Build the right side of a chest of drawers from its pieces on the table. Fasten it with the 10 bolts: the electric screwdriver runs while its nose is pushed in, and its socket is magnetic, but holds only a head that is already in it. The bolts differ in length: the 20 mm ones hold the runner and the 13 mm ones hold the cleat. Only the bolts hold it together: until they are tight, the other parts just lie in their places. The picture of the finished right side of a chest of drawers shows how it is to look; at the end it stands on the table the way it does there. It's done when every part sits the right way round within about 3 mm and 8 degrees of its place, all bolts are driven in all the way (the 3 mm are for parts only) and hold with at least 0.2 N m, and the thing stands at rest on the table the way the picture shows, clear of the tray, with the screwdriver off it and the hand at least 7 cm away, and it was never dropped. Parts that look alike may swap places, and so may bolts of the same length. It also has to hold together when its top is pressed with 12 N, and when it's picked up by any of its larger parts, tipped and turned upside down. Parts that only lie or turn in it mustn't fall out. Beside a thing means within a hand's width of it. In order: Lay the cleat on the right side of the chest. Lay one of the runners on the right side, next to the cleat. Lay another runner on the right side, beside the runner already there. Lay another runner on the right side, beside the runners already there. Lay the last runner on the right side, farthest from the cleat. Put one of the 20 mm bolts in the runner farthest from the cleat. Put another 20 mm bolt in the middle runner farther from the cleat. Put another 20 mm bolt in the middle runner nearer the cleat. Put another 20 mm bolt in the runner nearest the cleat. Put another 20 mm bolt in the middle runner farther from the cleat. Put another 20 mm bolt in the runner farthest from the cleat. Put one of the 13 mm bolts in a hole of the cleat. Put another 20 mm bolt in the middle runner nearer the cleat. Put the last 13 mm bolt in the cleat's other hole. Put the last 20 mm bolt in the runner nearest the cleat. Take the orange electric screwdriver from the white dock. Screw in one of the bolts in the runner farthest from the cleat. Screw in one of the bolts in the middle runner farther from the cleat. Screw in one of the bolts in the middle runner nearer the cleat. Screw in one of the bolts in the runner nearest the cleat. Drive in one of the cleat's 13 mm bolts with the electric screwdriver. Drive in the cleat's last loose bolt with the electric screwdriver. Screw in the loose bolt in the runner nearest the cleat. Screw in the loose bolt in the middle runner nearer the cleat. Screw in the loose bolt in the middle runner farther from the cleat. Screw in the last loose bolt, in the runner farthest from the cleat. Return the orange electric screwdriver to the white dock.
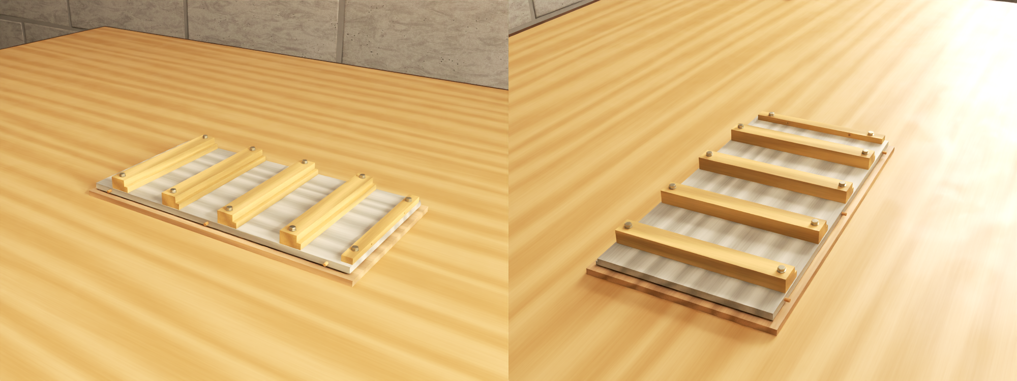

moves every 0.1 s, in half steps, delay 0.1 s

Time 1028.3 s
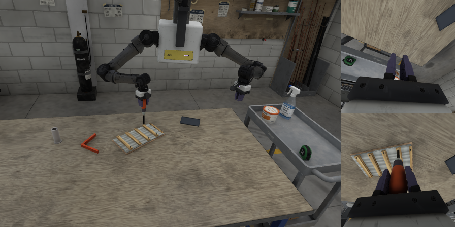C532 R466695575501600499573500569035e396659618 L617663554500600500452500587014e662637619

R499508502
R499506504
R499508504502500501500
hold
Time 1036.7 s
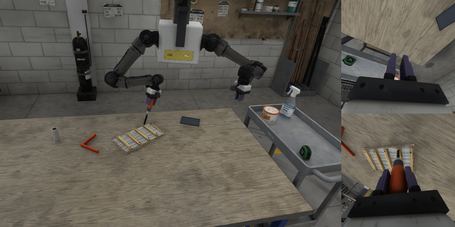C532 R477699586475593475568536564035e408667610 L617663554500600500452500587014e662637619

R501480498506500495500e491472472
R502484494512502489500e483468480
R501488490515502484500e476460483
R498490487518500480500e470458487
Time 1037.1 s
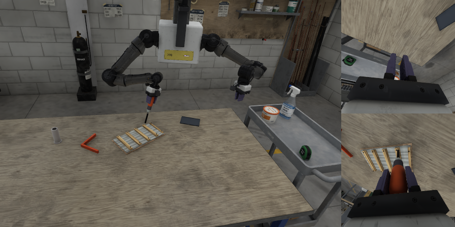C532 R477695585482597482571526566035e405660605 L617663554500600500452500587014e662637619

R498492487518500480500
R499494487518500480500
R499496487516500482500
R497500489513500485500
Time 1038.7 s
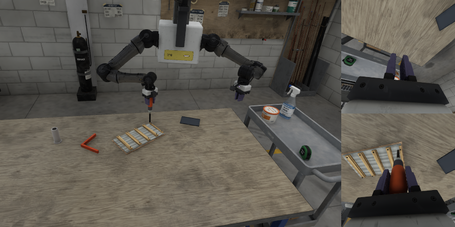C532 R477695581501600500573500568035e399654606 L617663554500600500452500587014e662637619

hold
hold
hold
hold
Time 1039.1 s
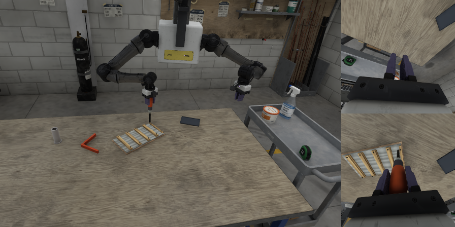C532 R477695581501600500573500568035e399654606 L617663554500600500452500587014e662637619

hold
hold
hold
hold
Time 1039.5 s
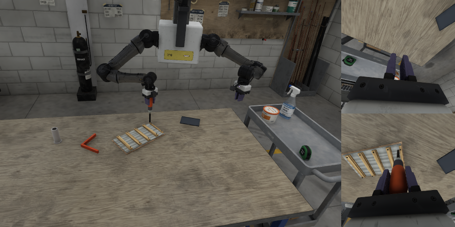C532 R477695581501600500573500568035e399654606 L617663554500600500452500587014e662637619

hold
hold
hold
hold
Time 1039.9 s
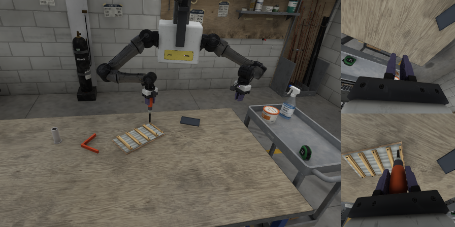C532 R477695581501600500573500568035e399654606 L617663554500600500452500587014e662637619

hold
hold
hold
hold
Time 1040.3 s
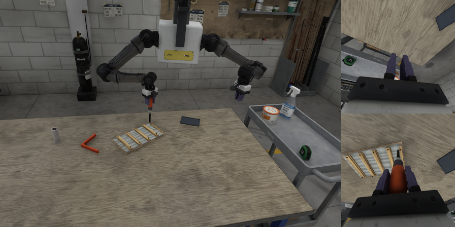C532 R477695581501600500573500568035e399654606 L617663554500600500452500587014e662637619

hold
hold
hold
hold
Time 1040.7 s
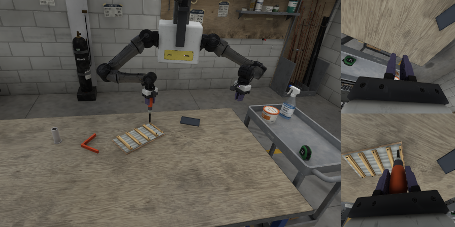C532 R477695581501600500573500568035e399654606 L617663554500600500452500587014e662637619

hold
hold
hold
hold
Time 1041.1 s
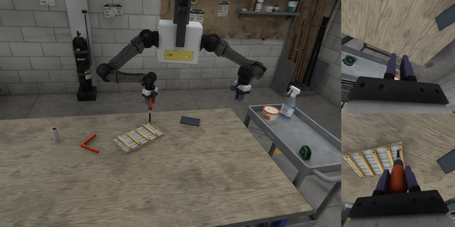C532 R477695581501600500573500568035e399654606 L617663554500600500452500587014e662637619

hold
hold
hold
hold
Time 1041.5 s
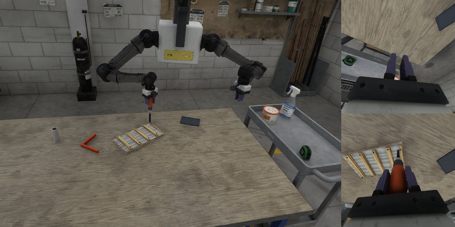C532 R477695581501600500573500568035e399654606 L617663554500600500452500587014e662637619

hold
hold
hold
hold
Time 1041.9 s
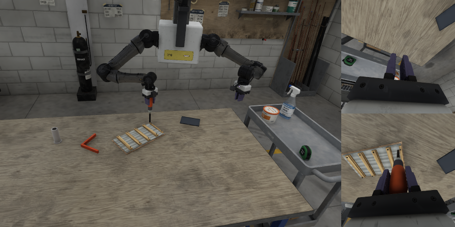C532 R477695581501600500573500568035e399654606 L617663554500600500452500587014e662637619

hold
hold
hold
hold
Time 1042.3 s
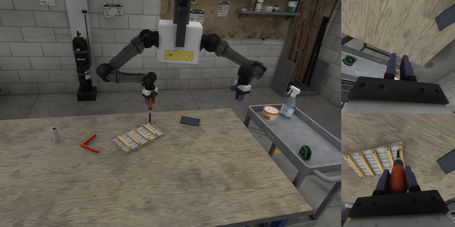C532 R477695581501600500573500568035e399654606 L617663554500600500452500587014e662637619

hold
hold
hold
hold
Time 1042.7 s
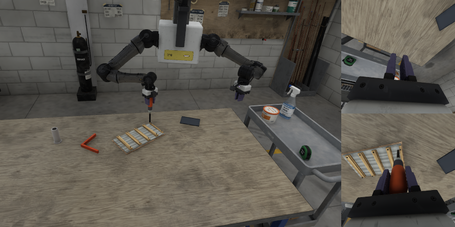C532 R477695581501600500573500568035e399654606 L617663554500600500452500587014e662637619

hold
hold
hold
hold
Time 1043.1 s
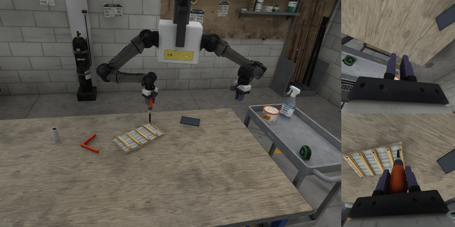C532 R477695581501600500573500568035e399654606 L617663554500600500452500587014e662637619

hold
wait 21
R503498503
R507498506
R508500507
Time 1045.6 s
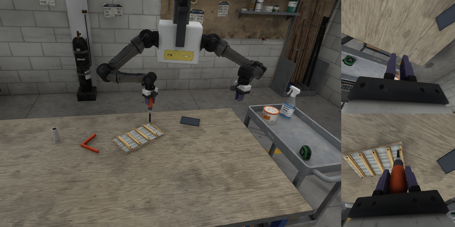C532 R477695581501600500573500568035e399654606 L617663554500600500452500587014e662637619

R508500507
R507502506
R503504503
R500506500
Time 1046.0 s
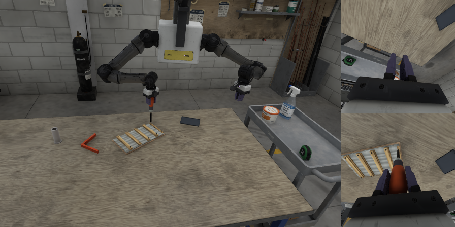C532 R478695583501600500573500568035e400656606 L617663554500600500452500587014e662637619

R500506500
R500504500
R500504500
R500504500
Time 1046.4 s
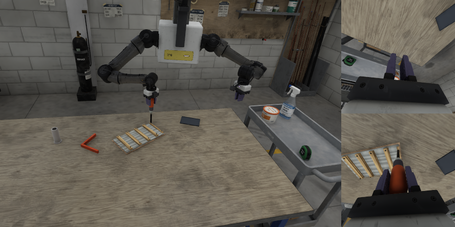C532 R478697583501600500573500568035e400656607 L617663554500600500452500587014e662637619

R500504500
R500504500
R498506499
R498504501
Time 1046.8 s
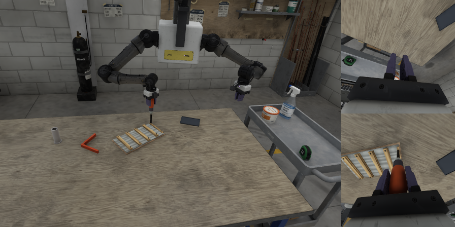C532 R479698583501600500573500568035e400656607 L617663554500600500452500587014e662637619

R498506501
R499506502
R499506502
R499508504
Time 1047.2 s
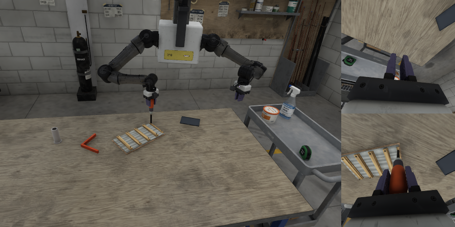C532 R478698583501600500573499568035e400656607 L617663554500600500452500587014e662637619

hold
hold
R498506501
hold
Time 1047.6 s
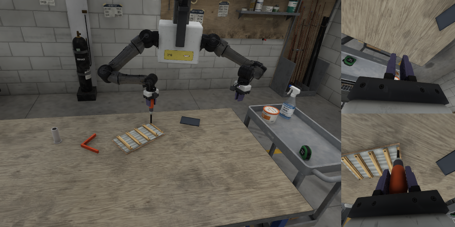C532 R478698583501600499573500568035e400656608 L617663554500600500452500587014e662637619

R498508501
hold
hold
hold
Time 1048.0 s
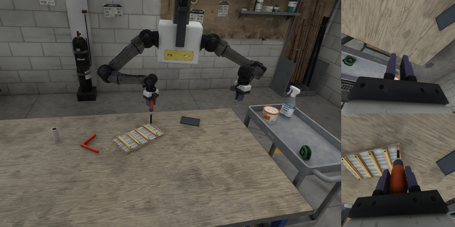C532 R478699583502600499573499568035e400656608 L617663554500600500452500587014e662637619

hold
hold
R499506502
hold
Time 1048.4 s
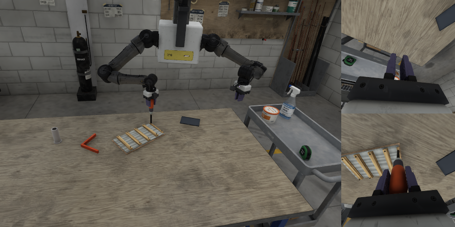C532 R478699583502600499573499568035e400656608 L617663554500600500452500587014e662637619

Re512530524
hold
hold
R498508501
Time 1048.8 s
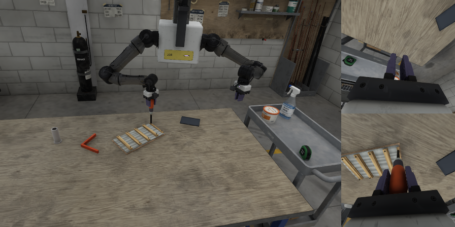C532 R478699583501600499573500568035e401660611 L617663554500600500452500587014e662637619

hold
hold
hold
R498508501
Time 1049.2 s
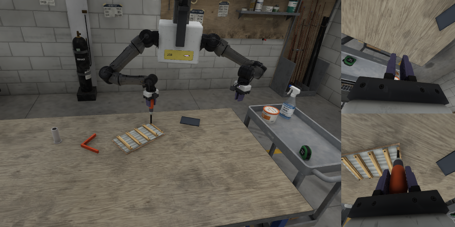C532 R478699583501600499573500568035e401660611 L617663554500600500452500587014e662637619

hold
hold
hold
hold
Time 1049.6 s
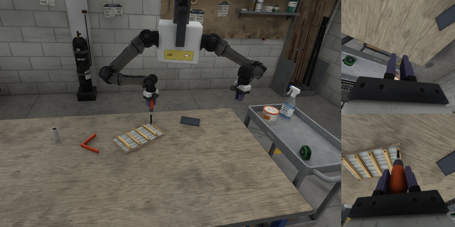C532 R478699583501600499573499568035e401660611 L617663554500600500452500587014e662637619

R498508501
hold
hold
R499508502
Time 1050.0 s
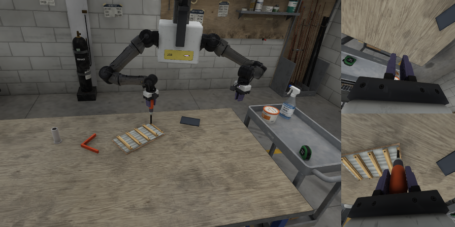C532 R478699583502600499573499568035e401660611 L617663554500600500452500587014e662637619

hold
hold
hold
hold
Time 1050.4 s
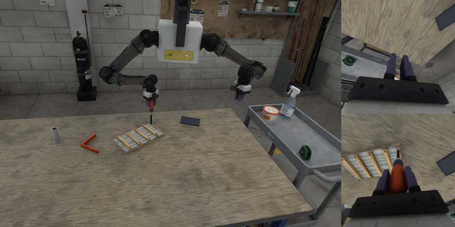C532 R478700583501600499573499568035e401660611 L617663554500600500452500587014e662637619

R498508501
hold
hold
hold
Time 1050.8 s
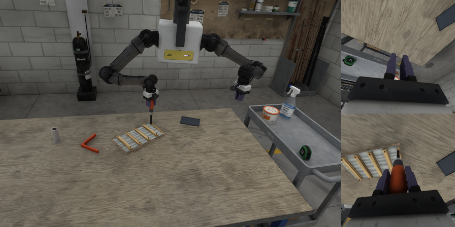C532 R478700583501600499573499568035e401660611 L617663554500600500452500587014e662637619

hold
hold
hold
hold
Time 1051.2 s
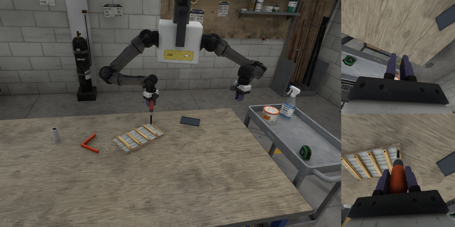C532 R478700583501600500573499569035e401660611 L617663554500600500452500587014e662637619

hold
R498508501
hold
hold
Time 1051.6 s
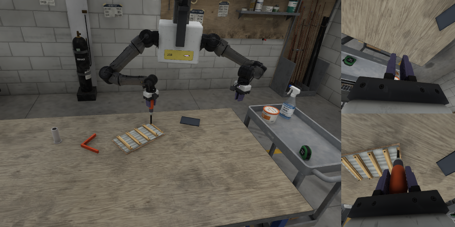C532 R478700583502600500573499568035e401660611 L617663554500600500452500587014e662637619

hold
hold
hold
hold
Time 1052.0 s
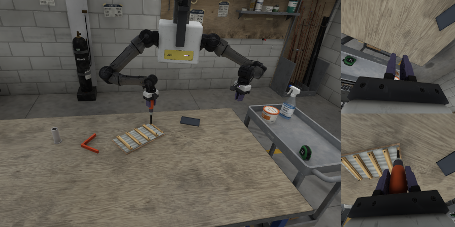C532 R478700583502600500573499568035e401660611 L617663554500600500452500587014e662637619

hold
hold
hold
R499508502
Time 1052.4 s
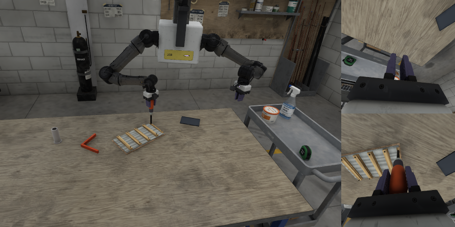C532 R478700583502600500573499568035e401660611 L617663554500600500452500587014e662637619

hold
hold
hold
hold
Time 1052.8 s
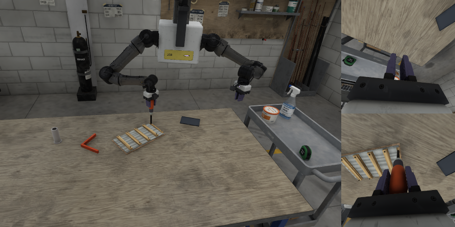C532 R478700583501600500573499568035e401660611 L617663554500600500452500587014e662637619

Re513534529
hold
hold
hold
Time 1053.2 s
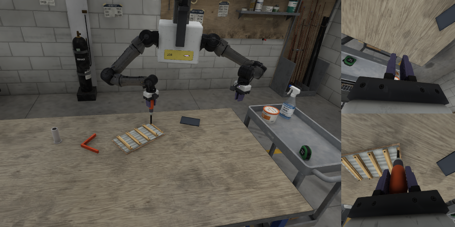C532 R478700583501600499573500568035e403664614 L617663554500600500452500587014e662637619

R498508501
hold
hold
R498506501502500501500
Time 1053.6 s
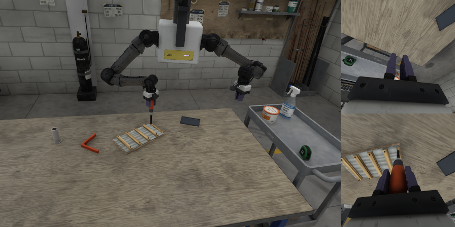C532 R478700583501600499573500568035e403664614 L617663554500600500452500587014e662637619

R493504496505500497500
R486504490509500490500
R480506484514500487500
R478508481515500485500
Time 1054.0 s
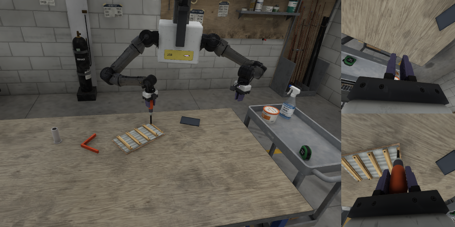C532 R476700581507600504573492568035e400662615 L617663554500600500452500587014e662637619

R476510481517500484500
R475510480517502484500
R476510481515500484500
R478510483515500485500
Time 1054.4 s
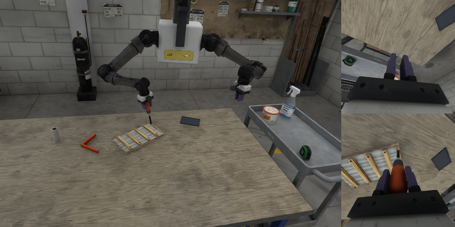C532 R471700576520597516571474566035e396658617 L617663554500600500452500587014e662637619

R481504486512500489500
R486494490509500492500
R493484494506500495500
R497478497
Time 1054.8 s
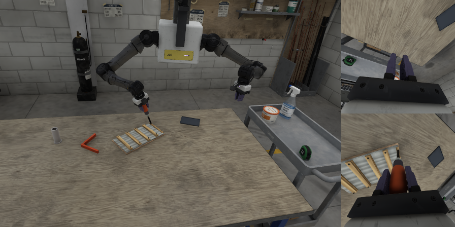C532 R468700573527593524568464564035e395657617 L617663554500600500452500587014e662637619

R508478494499500502500
R524482490494500505500
R547486482491500510500
R567488478485500515500
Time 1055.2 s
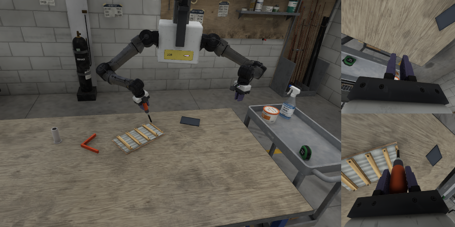C532 R471696572525594522569467564035e398658613 L617663554500600500452500587014e662637619

R580490475482500518500
R582492476482500520500
R578494477482500518500
R576496476482500518500
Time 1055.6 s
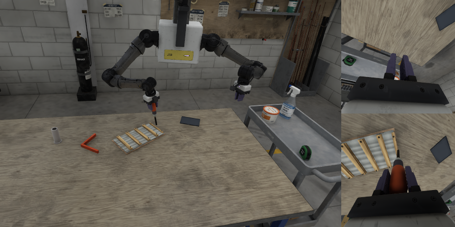C532 R487695567512599510572485567035e414664600 L617663554500600500452500587014e662637619

R568498480485500516500e565498442
R552498486488500511500e543480446
R528498489492500506500e521478462
R510498495
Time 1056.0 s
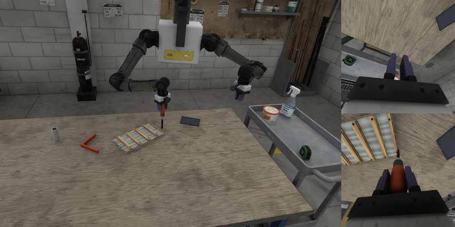C532 R500695563501600500573499568035e424662590 L617663554500600500451500587014e662637619

hold
hold
hold
R500498500
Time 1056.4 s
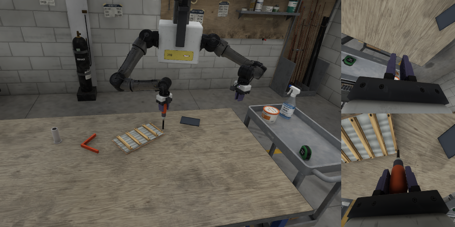C532 R501695563501600499573500568035e424662589 L617663554500600500452500587014e662637619

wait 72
R497500497
R492500493
R490500493
R490502493
